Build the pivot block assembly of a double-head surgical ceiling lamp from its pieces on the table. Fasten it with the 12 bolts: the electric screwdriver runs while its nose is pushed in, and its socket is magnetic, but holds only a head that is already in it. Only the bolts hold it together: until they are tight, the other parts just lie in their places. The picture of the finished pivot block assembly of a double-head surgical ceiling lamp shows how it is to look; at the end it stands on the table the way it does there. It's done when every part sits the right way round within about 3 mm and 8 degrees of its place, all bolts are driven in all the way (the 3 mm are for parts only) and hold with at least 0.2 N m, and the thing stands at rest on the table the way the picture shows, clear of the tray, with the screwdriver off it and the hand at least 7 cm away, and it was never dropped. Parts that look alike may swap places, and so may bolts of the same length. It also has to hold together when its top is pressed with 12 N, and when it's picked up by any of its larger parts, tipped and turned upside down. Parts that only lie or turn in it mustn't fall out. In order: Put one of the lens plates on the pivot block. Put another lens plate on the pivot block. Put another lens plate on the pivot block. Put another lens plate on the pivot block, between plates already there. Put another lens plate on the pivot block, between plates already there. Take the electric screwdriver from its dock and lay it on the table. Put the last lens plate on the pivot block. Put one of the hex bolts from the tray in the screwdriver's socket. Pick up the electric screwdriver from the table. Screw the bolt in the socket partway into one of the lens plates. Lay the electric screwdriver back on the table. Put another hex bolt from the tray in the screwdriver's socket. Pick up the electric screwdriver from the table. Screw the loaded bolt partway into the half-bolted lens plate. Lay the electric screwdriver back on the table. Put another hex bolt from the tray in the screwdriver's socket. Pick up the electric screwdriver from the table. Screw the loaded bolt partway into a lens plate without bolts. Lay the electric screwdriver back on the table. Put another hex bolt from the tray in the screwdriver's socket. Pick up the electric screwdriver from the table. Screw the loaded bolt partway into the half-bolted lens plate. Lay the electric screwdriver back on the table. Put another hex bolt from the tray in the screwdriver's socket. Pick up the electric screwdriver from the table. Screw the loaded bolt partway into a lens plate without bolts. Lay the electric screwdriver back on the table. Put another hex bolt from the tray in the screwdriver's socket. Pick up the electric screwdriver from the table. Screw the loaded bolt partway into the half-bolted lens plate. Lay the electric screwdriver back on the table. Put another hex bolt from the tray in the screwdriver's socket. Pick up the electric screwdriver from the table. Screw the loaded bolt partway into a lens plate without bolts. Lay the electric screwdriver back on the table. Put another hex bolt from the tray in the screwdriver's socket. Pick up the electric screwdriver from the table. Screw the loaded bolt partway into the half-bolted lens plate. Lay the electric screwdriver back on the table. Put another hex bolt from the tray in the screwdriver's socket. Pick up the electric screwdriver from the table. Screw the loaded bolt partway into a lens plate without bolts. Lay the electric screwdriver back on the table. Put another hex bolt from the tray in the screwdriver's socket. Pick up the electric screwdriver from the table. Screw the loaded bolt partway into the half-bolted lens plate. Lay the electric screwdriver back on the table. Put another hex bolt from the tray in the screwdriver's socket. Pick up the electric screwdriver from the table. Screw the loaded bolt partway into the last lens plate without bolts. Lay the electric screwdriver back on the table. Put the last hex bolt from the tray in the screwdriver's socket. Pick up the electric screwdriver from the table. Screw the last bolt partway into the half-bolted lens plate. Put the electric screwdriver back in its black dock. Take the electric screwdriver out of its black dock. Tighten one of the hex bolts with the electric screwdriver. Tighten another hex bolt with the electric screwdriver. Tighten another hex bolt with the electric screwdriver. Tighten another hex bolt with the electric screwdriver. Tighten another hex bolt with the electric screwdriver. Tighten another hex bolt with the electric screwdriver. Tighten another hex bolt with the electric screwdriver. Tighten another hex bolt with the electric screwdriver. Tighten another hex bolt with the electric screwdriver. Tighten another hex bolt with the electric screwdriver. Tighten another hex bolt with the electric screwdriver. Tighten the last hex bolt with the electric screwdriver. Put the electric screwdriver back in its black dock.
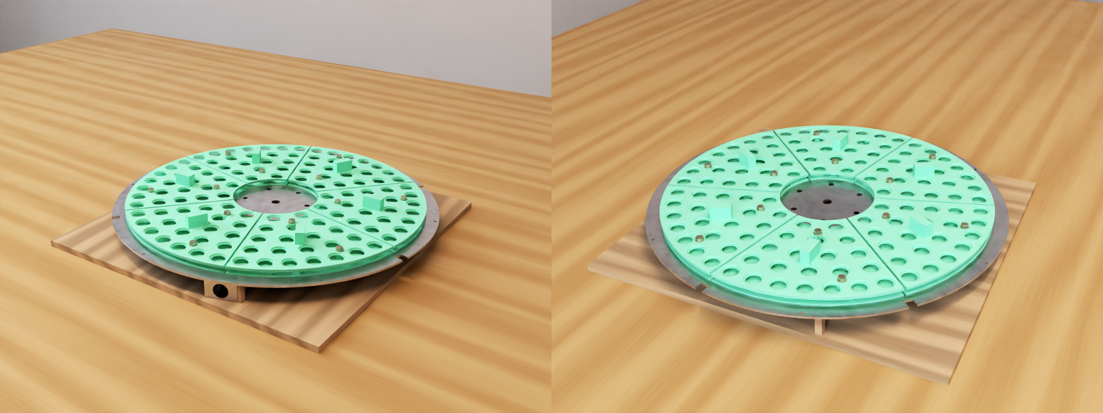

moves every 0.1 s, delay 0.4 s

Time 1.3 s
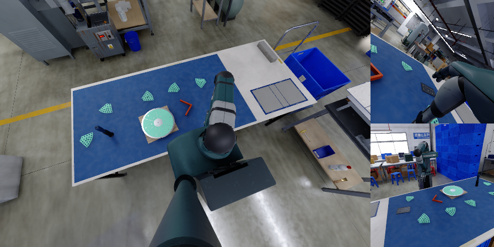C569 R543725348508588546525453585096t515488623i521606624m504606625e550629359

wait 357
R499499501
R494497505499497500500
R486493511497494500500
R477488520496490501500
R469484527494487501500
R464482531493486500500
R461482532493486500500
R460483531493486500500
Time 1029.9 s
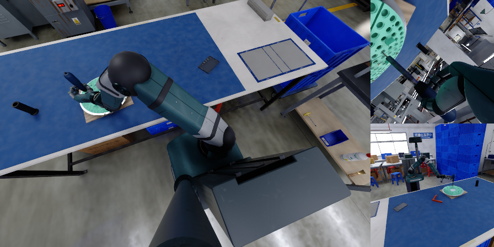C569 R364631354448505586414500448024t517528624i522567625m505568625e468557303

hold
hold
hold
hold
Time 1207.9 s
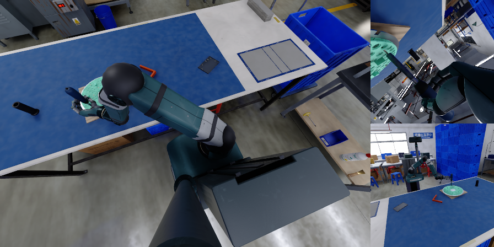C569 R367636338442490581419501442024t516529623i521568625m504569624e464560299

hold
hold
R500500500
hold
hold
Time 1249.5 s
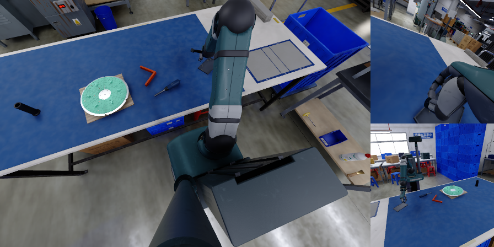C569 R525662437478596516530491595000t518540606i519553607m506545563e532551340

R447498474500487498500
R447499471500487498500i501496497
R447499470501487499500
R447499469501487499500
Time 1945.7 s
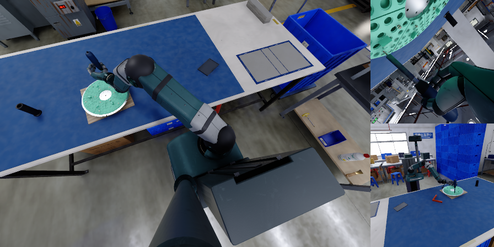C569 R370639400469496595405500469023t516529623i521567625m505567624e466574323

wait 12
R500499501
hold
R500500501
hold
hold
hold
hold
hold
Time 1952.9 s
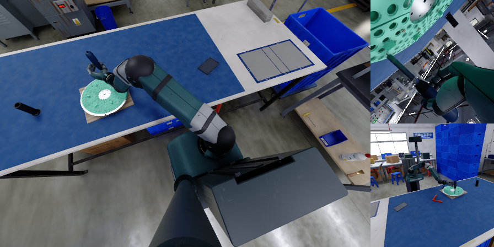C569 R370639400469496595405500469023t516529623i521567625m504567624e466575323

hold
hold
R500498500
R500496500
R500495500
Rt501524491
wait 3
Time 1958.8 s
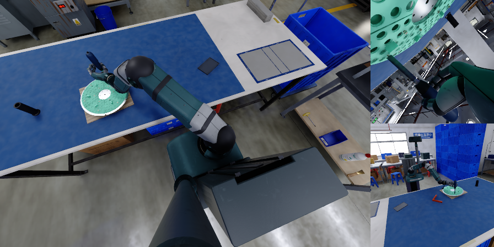C569 R370640400469496595405500469023t515529623i521567625m504568624e466576323

Rt503524492
hold
Rt503524491
hold
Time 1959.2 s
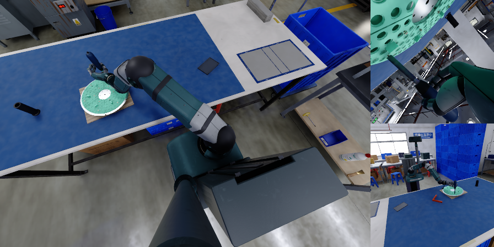C569 R370640400469496595405500469023t515529623i521567625m504568624e466576323

Ri500484495
hold
hold
hold
hold
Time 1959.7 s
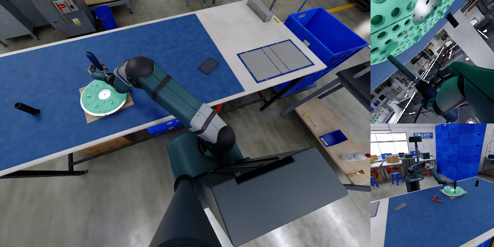C569 R370640400469496595405500469023t515529623i521567625m504567624e466576323

R501502500
R501497500
R501491500e499489501
R500489501
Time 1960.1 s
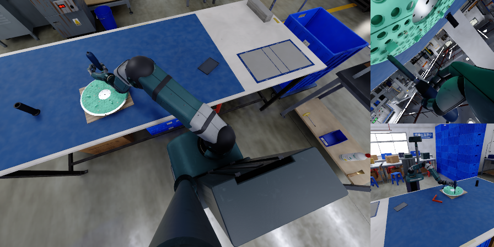C569 R370640400469496595405500469023t516529623i521567625m504568624e466576323

R500489501
R501498500
hold
hold
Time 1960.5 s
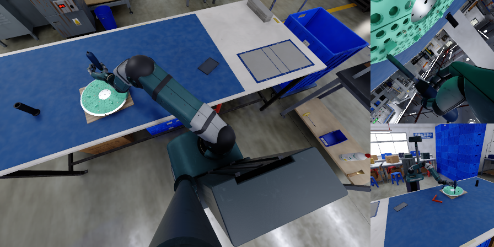C569 R370640400469497595405500469023t517529623i522567625m505567624e466575323

hold
hold
hold
hold
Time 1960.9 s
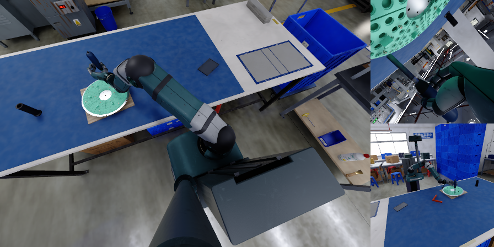C569 R370639400469496595405500469023t517529623i522567625m505567624e466575323

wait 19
Rt500524491
hold
hold
hold
Rm500493498
hold
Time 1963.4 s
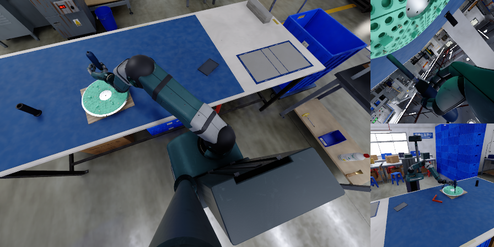C569 R370639400469496595405500469023t517529623i522567625m505567624e466575323

Rt501524491
Rm500492497
hold
hold
hold
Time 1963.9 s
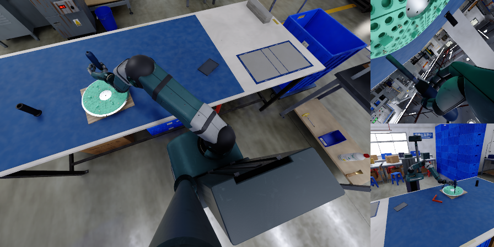C569 R370639400469496595405500469023t516529623i522567625m505568624e466575323

hold
hold
Ri499483494
hold
Rt502524491
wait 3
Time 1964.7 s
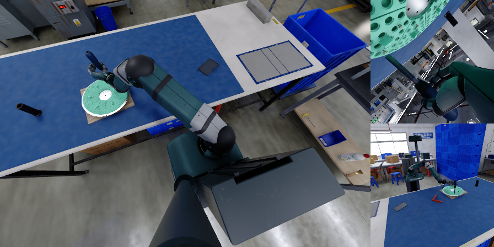C569 R370639400469496595405500469023t516529623i522567625m505568624e466575323

hold
hold
hold
hold
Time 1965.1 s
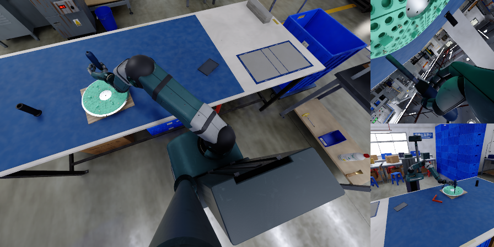C569 R370639400469496595405500469023t516529623i522567625m505568624e466575323

hold
hold
hold
hold
hold
hold
hold
hold
hold
hold
hold
hold
hold
Rt502524491
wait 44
Ri498483494
Rt502524491
hold
hold
hold
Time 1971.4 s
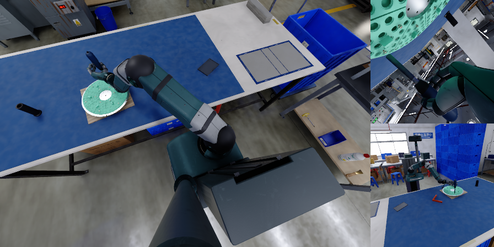C569 R370639400469496595405500469023t517529623i522567625m505568624e466575323

hold
hold
hold
R500497500
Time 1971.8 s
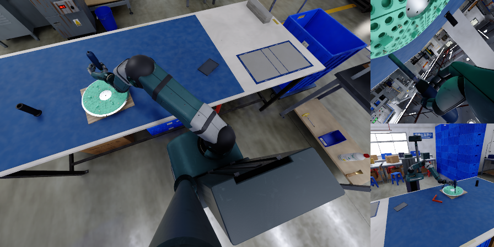C569 R370639400469496595405500469023t517529623i520567625m505567624e466575323

R500489500
R502478500
R507465502500501500500
R515458504500502500500t500524492
R527460508500503500500
R539469511500505500500
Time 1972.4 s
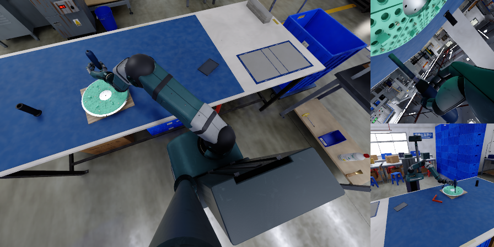C569 R370636400469496595405500469023t517529623i520567625m505567624e467574322

R546475513500506500500t501524491
R549477514500506500500i500483495
R551478513500507500500
R552478512500507500500
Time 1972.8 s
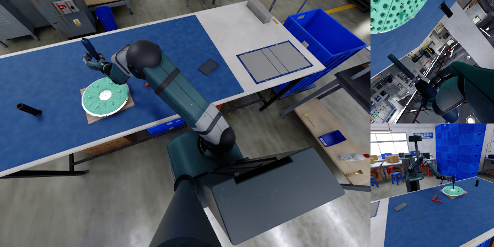C569 R378621402472496596404500472023t517529623i520567625m505567624e473562320

R551477512500507500500
R550476510500507500500t500524491
R551476508500507500500
R551476505500507500500
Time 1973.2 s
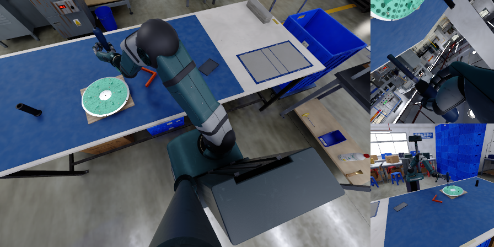C569 R399611407480496598402501480023t517529623i521567625m505567624e484550318

R551476504500507500500
R550475503500507500500
R550475500500507500500
R551475498500507500500
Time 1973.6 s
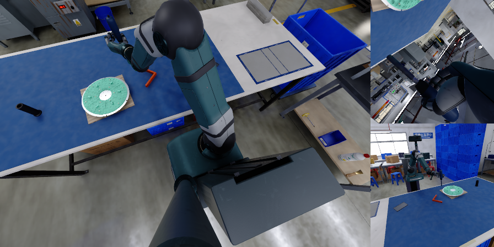C569 R419602409489496599401501489023t516529623i521567625m505568624e496540314

R551476497500507500500
R548478498500507500500
R540481498500506500500
R532485498500505500500
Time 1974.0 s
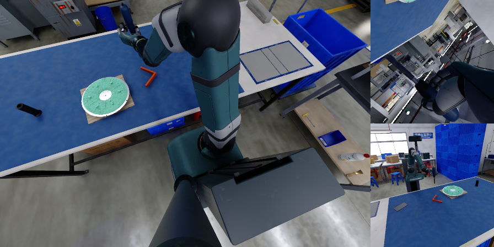C569 R440591409499496600400501499023t516529623i521567625m505568624e509532305

R523489499500504500500
R516493500
R509496501
R504498501500501500500
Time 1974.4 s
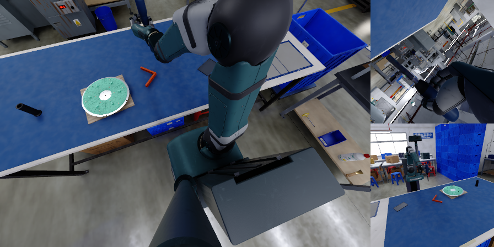C569 R458583407507496600400501507023t516529623i521567625m505568624e520527294

hold
hold
hold
hold
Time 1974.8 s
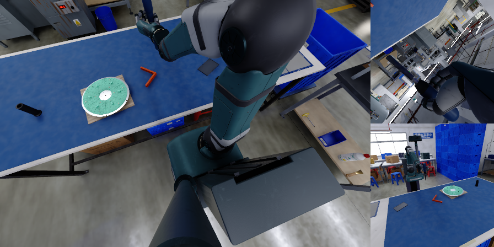C569 R463580406510497599401501510023t516529623i521567625m505568624e523525290

hold
B500500501
R498499499 B500500505
R494499497500499500500 B499500511
R490499494500498500500 B498500519
R487499492500497500500 B498500526
R486499491500497500500 B497500532
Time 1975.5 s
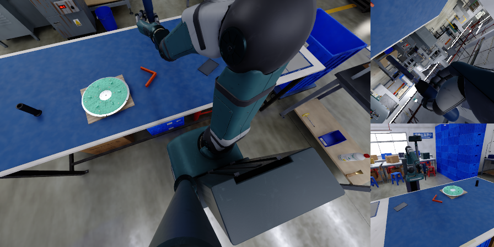C569 R463581407511497599401501511023t516529623i521567625m505568624e523525290

R485500491500496500500 B497500538
R486499491501497500500 B496500544
R486499491500497500500 B496500551
R486499491500497501500 B495500556
